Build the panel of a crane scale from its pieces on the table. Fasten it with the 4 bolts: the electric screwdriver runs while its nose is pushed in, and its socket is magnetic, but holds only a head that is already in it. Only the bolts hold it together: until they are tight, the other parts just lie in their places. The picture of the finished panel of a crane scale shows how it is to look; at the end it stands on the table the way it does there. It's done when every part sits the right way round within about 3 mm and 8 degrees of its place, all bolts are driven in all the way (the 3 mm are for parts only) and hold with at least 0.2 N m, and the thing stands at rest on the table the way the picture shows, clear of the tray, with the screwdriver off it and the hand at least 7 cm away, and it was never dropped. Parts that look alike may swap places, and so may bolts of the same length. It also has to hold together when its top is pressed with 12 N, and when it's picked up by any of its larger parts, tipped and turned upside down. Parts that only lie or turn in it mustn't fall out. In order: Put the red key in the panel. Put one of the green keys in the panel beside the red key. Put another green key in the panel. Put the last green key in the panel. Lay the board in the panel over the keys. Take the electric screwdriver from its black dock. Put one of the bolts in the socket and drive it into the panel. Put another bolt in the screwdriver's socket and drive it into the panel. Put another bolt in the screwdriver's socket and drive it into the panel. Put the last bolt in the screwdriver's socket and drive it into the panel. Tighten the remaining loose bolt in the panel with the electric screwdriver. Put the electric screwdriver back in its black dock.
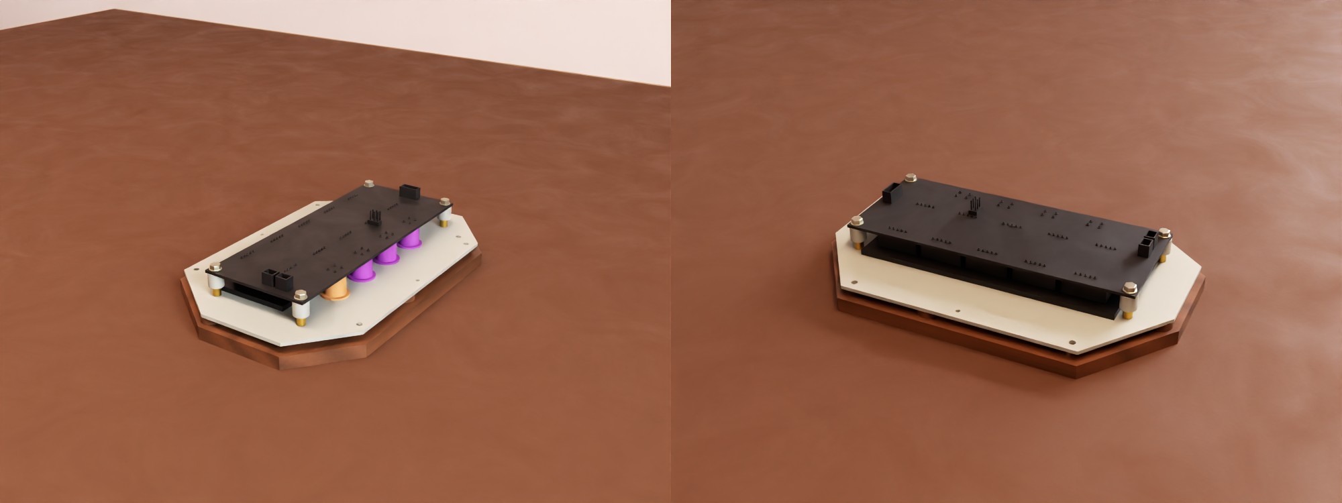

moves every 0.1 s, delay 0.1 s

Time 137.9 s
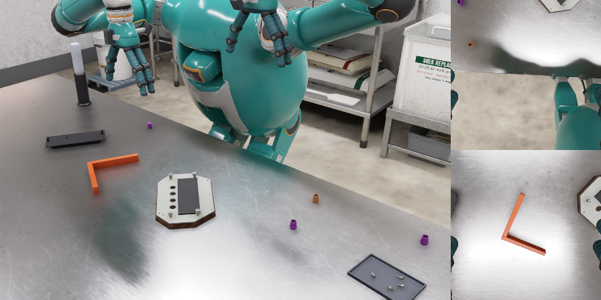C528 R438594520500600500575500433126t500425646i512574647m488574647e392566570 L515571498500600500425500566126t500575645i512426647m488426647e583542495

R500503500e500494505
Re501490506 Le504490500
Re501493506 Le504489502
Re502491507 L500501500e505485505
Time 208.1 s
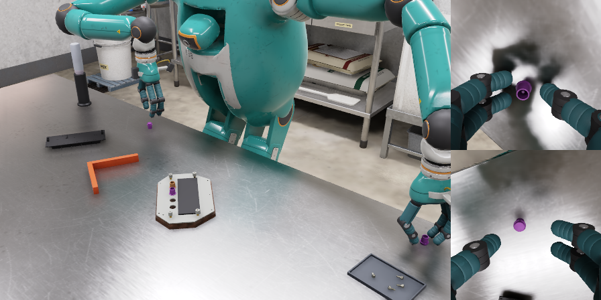C528 R441634573500600501555501416047t500467645i512531647m488531647e379577614 L596646434504600500401504485025t500522646i512480646m488479646e592546496

hold
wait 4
Lt500495499i500503500m500503500
Lt500494499i500505500m500504500
Lm500504500
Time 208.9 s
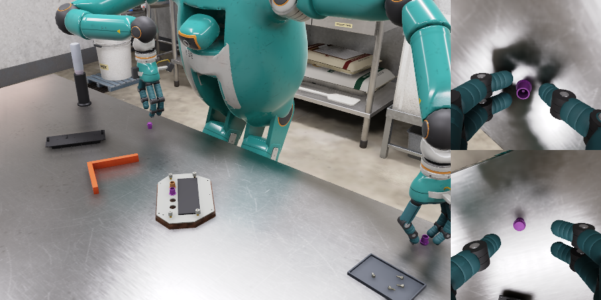C528 R441634573500600500555501416047t500467645i512531647m488531647e379577614 L596646435504600500401504485020t500518645i512482647m488481646e592546496

Lt500495500i500505500m500504500
Lt500496500i500505500m500504500
Lt500496500i500505500m500504500
Lt500496500i500505500m500504500
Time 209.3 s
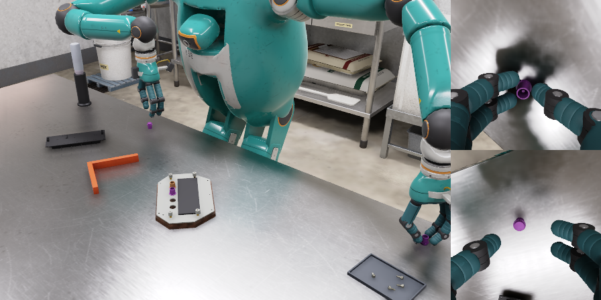C528 R441634573500600500555501416047t500467645i512531647m488531647e379577614 L596646435504600500401504485009t500513645i512488647m488486646e592546496

Lt500496500i500505500m500504500
Lt500496500i500505500m500504500
Lt500501500i500505500m500505500
Lt500499500i500501500m500501500
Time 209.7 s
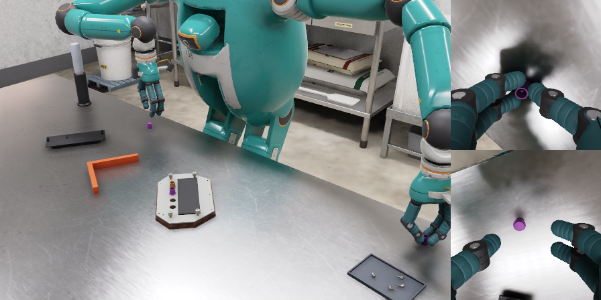C528 R441634573500600500555501416047t500467645i512531647m488531647e379577614 L596646435504600500401504485003t500511646i512492647m488488647e592546496

Lt500496498i500501499m500502499
hold
Lt500494498i500502499m500503499
Lt500496499
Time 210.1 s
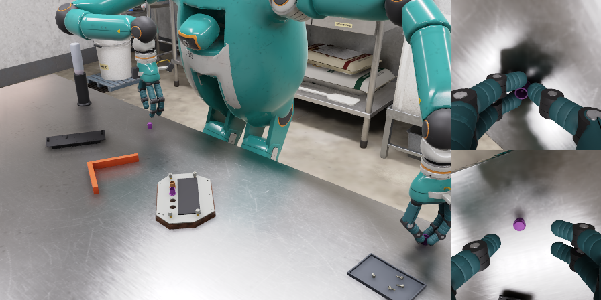C528 R441634573500600501555501416047t500467645i512531647m488531647e379577614 L596646435504600500401504485001t500509645i512493646m488488647e592546496

hold
Lm500505498
hold
hold
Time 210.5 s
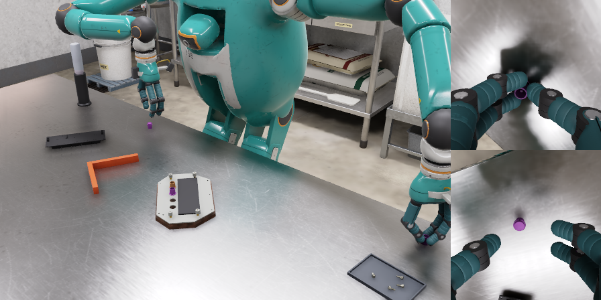C528 R441634573500600501555501416047t500467645i512531647m488531647e379577614 L596646435504600500401504485001t500509645i512493646m488489647e592546496

hold
Lm500504499
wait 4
Lm500504498
hold
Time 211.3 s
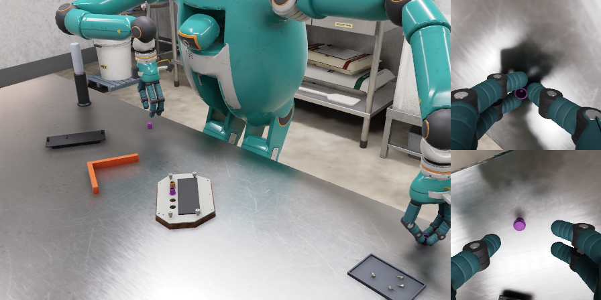C528 R441634573500600500555501416047t500467645i512531647m488531647e379577614 L596646435504600500401504485001t500509645i512493646m488489647e592546496

Li500501500
hold
hold
hold
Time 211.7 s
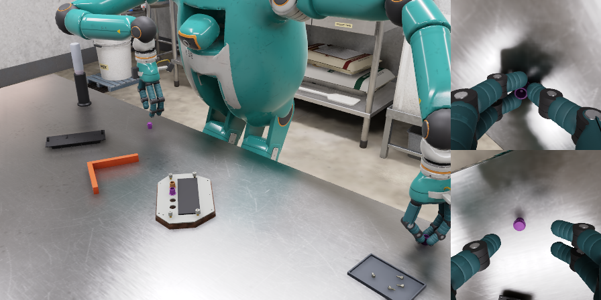C528 R441634573500600500555501416047t500467645i512531647m488531647e379577614 L596646435504600500401504485001t500509645i512493647m488489646e592546496

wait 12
L500498500
L500491500
L497482500
L490472502500501499500
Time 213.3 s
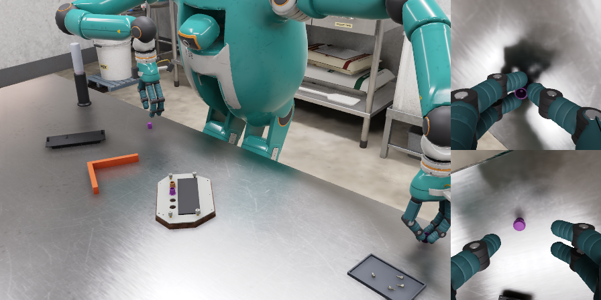C528 R441634573500600501555501416047t500467645i512531647m488531647e379577614 L596642435504600500401504485001t500509645i512493647m488489646e593543497

L479471505501501499500
L465481509
L454493511501500499500
L450497513
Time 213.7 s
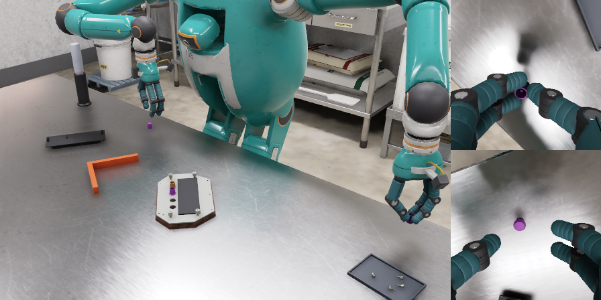C528 R441634573500600501555501416047t500467645i512531647m488531647e379577614 L582634438506600501401506486001t500509645i512493647m488489646e593536499

L449498514501501499500
L451499514
L452500513
L452499512501500500500
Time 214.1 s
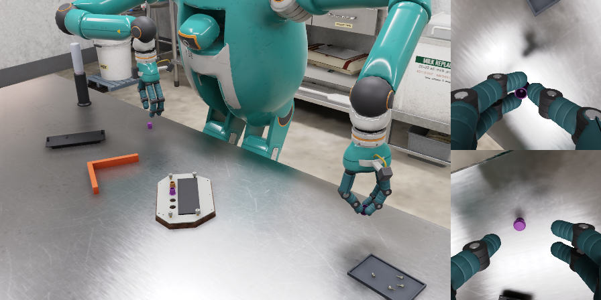C528 R441634573500600501555501416047t500467645i512531647m488531647e379577614 L559633445507600502401507487001t500509645i512493647m488489646e591537497

L452499513501500499500
L451499514
L450499514501501499500e485512487
Re499500501 L451499514
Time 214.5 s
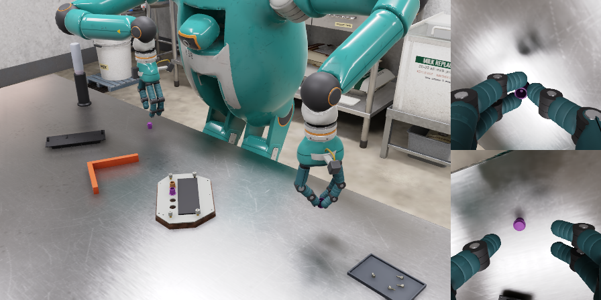C528 R441634573500600500555501417047t500467645i512531647m488531647e379577614 L540633450509600502401509488001t500509645i512493647m488489646e586542492

L451499514
L450496512500500500500
L450501514501500499500
L449498512501500499500
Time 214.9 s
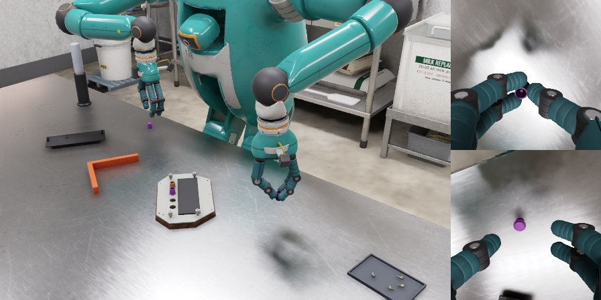C528 R441634573500600501555501416047t500467645i512531647m488531647e379577614 L519632456510599503401510488001t500509645i512493647m488489646e576550486

L450499512501501499500
L451500513
L452500514500500499500
L453501514500500499500
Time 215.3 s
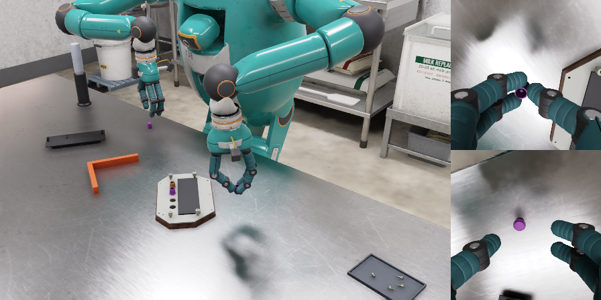C528 R441634573500600501555501416047t500467645i512531647m488531647e379577614 L498632462511599504401512489001t500509645i512493647m488489646e561557481

L453502514
L455503512
L457505511
L460509511500500500500
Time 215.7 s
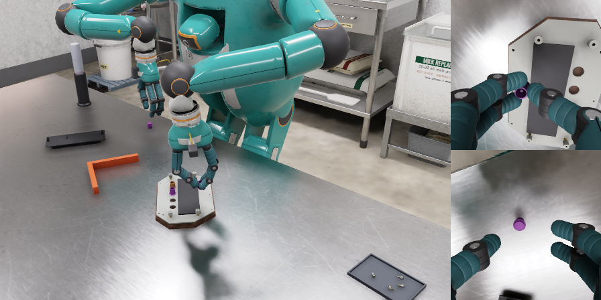C528 R441634573500600501555501416047t500467645i512531647m488531647e379577614 L478633467512599504401512489001t500509645i512493647m488489646e544563479

L465510509
L474508506
L484504503
L493502501
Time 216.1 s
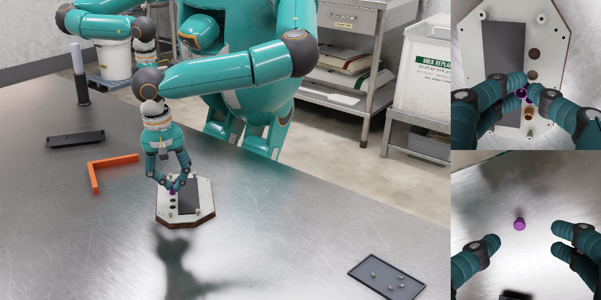C528 R441634573500600501555501416047t500467645i512531647m488531647e379577614 L466637470512599504401513489001t500509645i512493647m488489646e532567480

hold
hold
hold
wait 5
L500500500500500499500
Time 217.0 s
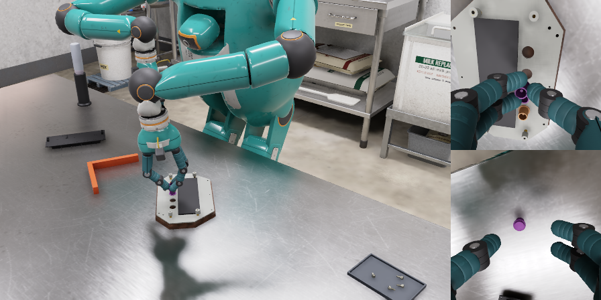C528 R441634573500600501555501416047t500467645i512531647m488531647e379577614 L466637470512599504401512489001t500509645i512493647m488489646e532567480

hold
hold
hold
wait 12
L501504500499500501500
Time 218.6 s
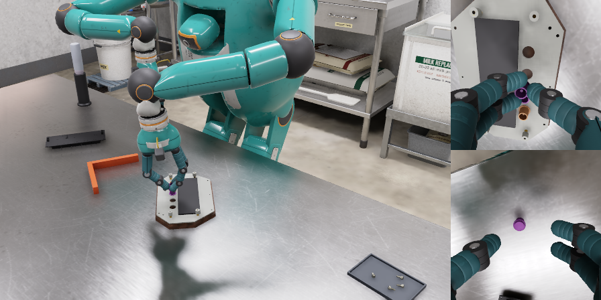C528 R441634573500600500555501416047t500467645i512531647m488531647e379577614 L466637470513599504401513489001t500509645i512493647m488489646e531567480

L501510499497500503500
L501513499497500503500
L501512498498500502500
L500508499
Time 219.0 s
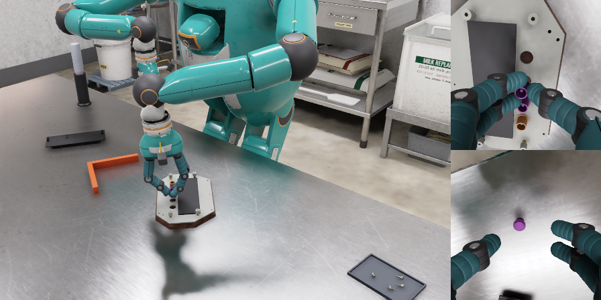C528 R441634573500600501555501416047t500467645i512531647m488531647e379577614 L466642470509600500401509489001t500509645i512493647m488489646e533569480

L500504500
L500501500
L500500500499500500500
hold
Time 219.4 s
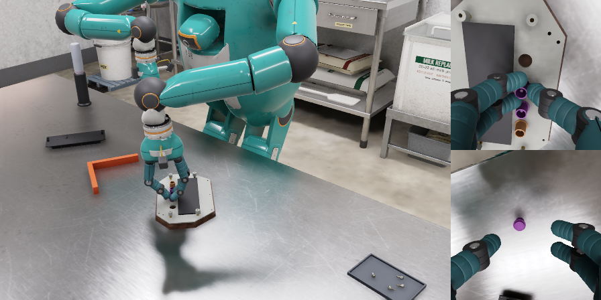C528 R441634573500600500555501416047t500467645i512531647m488531647e379577614 L466642470509600500401509489001t500509645i512493647m488489646e533569480

L500500500
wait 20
L500501500
L499503501
L499504501
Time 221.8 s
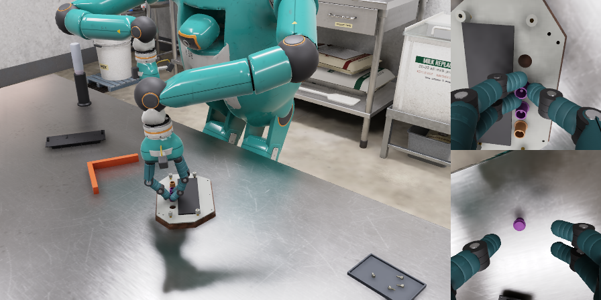C528 R441634573500600500555501416047t500467645i512531647m488531647e379577614 L466643470509600500401509489001t500509645i512493647m488489646e533570480

L500504501
hold
hold
hold
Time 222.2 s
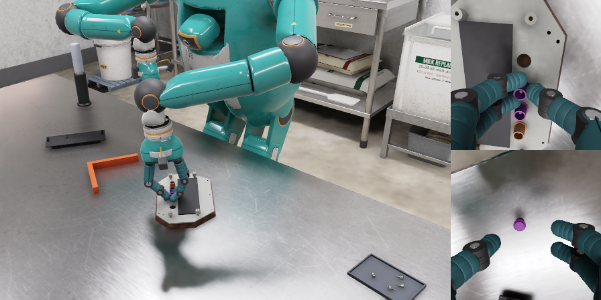C528 R441634573500600501555501416047t500467645i512531647m488531647e379577614 L466643470509600499401509489001t500509645i512493647m488488646e533570481

hold
hold
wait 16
L500500500
L500498500
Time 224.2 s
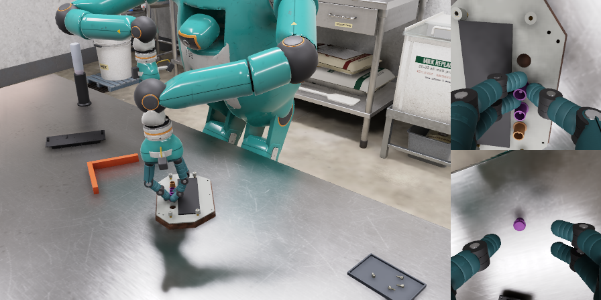C528 R441634573500600500555501416047t500467645i512531647m488531647e379577614 L466643470509600499401509489001t500509645i512493647m488488646e533570480

L501496500
Li500502499
L500498500m500504499
hold
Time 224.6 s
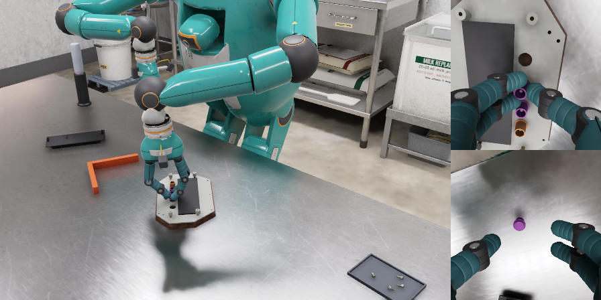C528 R441634573500600500555501416047t500467645i512531647m488531647e379577614 L466642470509600500401509489001t500509645i512493647m488488646e534569480

hold
hold
hold
L500501500502500499500
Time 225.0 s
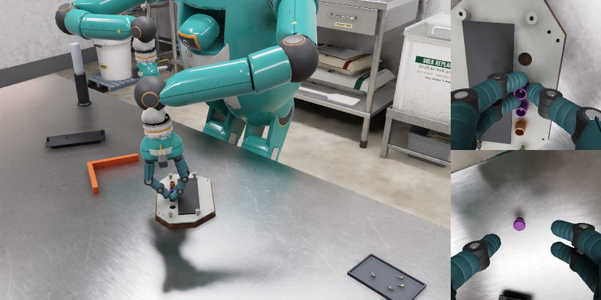C528 R441634573500600500555501416047t500467645i512531647m488531647e379577614 L466642470509600500401509489001t500509645i512493647m488488647e533569480

L499502499505500497500
L499502499506500496500
L499501499506500496500
L499500499504500497500
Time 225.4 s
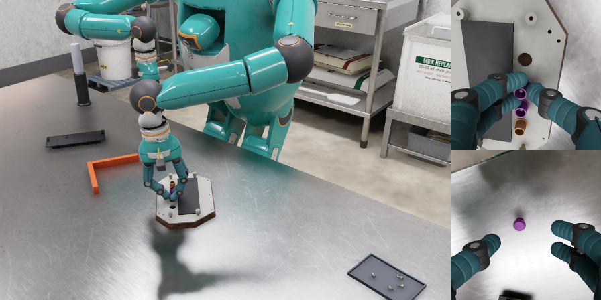C528 R441634573500600501555501416047t500467645i512531647m488531647e379577614 L466643470513599506402514490001t500509645i512493647m488488647e529570481

L499500500502500498500
hold
hold
hold
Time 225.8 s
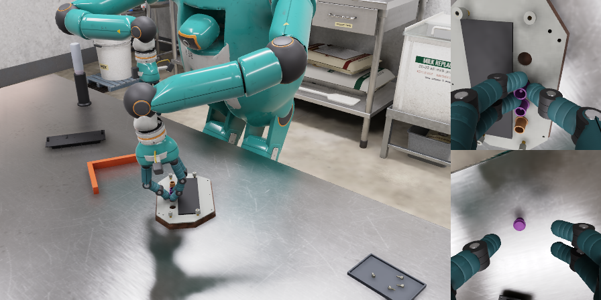C528 R441634573500600500555501416047t500467645i512531647m488531647e379577614 L466643470516598509402517490001t500509645i512493647m488488647e528570481

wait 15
Li500501500
hold
hold
Li500501499m500505498
hold
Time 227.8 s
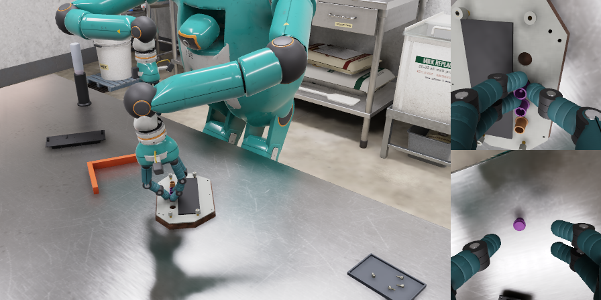C528 R441634573500600500555501416047t500467645i512531647m488531647e379577614 L466643470516598509402517490001t500509645i512493647m488488647e528570481

L500501500
L500502499m500504499
L500503499
L500504500
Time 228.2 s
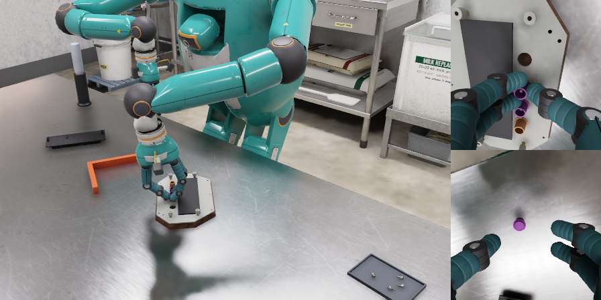C528 R441634573500600500555501416047t500467645i512531647m488531647e379577614 L466643470516598509402516490001t500509645i512493646m488489647e528571481

hold
hold
hold
hold
L501502501
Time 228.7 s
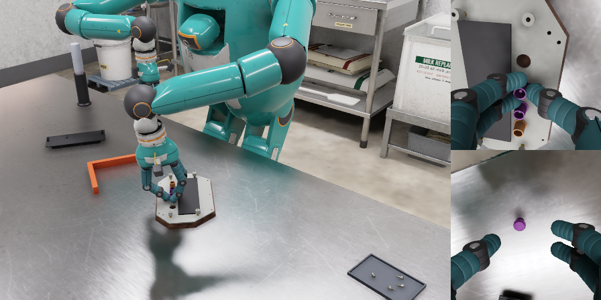C528 R441634573500600501555501416047t500467645i512531647m488531647e379577614 L466644470515598509402516490001t500508645i512493646m488488647e528571481

hold
hold
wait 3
Lm500505498
hold
